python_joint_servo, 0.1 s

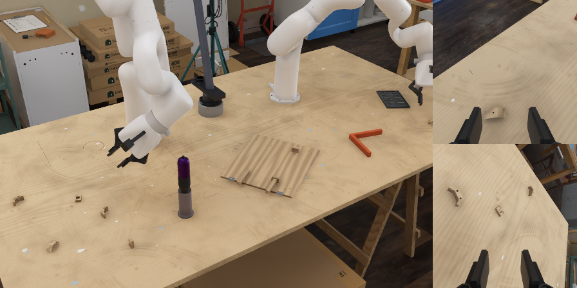R joints -4 -15 -1 156 -49 68 79, 295 -503 135, -30 -68 -67, -67 -35 66, 38. L joints -24 40 -39 103 75 81 -145, 497 677 87, 59 -49 -65, -69 -72 -9, 54. Camera 1516 -924 983, -71 45 -54, 53 85 0
right.servo_j([-0.064, -0.255, -0.021, 2.727, -0.863, 1.192, 1.377])
right.gripper.move(0.038)
left.servo_j([-0.417, 0.695, -0.678, 1.803, 1.316, 1.410, -2.525])
left.gripper.move(0.054)

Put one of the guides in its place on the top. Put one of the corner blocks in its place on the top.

right.servo_j([-0.128, -0.160, -0.024, 2.727, -0.982, 1.148, 1.753])
left.servo_j([-0.564, 0.827, -0.600, 1.680, 1.410, 1.544, -2.494])
